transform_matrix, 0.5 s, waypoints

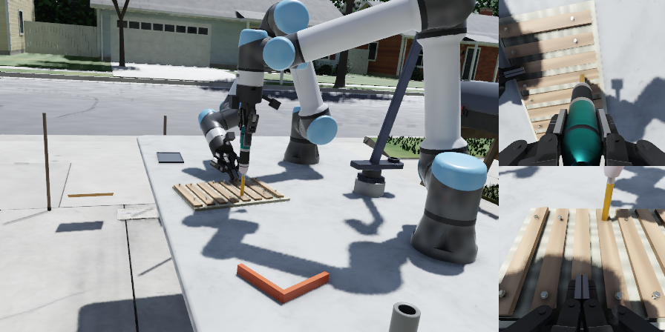R 450 -119 37, -15 84 -52, 98 18 0, 0. L 464 25 195, 0 0 -100, 0 100 0, 30. Camera 846 1185 443, -31 -91 -26, -95 31 7
right matrix: -0.091 0.984 -0.152 0.450 0.512 0.177 0.840 -0.119 0.854 -0.001 -0.520 0.037; gripper: 0.000
left matrix: -1.000 0.000 0.002 0.464 0.000 1.000 0.005 0.025 -0.002 0.005 -1.000 0.195; gripper: 0.030

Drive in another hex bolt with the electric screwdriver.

right matrix: -0.091 0.984 -0.151 0.449 0.524 0.176 0.833 -0.119 0.847 -0.003 -0.532 0.031
left matrix: -1.000 0.001 -0.001 0.464 0.001 1.000 0.000 0.025 0.001 0.000 -1.000 0.187; gripper: 0.020
